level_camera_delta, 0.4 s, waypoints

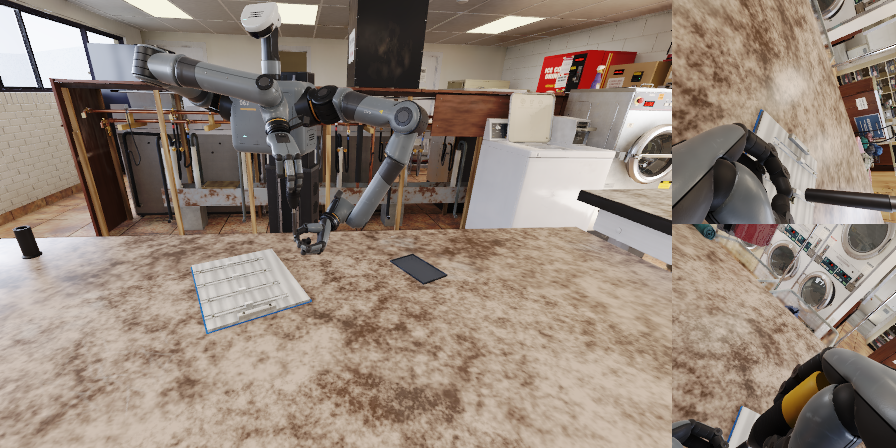R -110 220 792, 4 100 -3, 33 -4 -94, 27, tips 17 27 123, 26 71 124, 6 69 124, -14 42 56. L -110 385 793, -90 -5 -43, -33 -59 74, 0, tips 17 -40 107, 24 -49 109, 6 -44 70, -13 -40 62. Base. Camera 1245, 1 38 92, 100 -2 0

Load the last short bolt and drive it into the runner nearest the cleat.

R500498500500500500485t503533487i500482495m499484494r500500500 L500500500500500500500t501499499i500501499m500500500r500500500 B500500500
